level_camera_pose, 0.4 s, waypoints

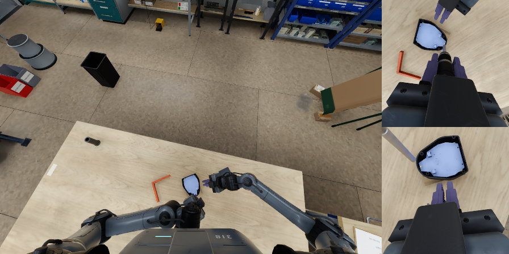R 91 872 -38, -57 82 -5, -25 -11 96, 9. L 28 734 -117, 14 98 11, 56 1 -83, 31. Base. Head 0 69. Camera 970, 0 93 36, 100 0 0
R523718240443582495475489596009 L507684221514598511556501417031 B500500500 E500500

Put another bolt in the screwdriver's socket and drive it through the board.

R539720243449586504514503599009 L507683221514598511556501417000
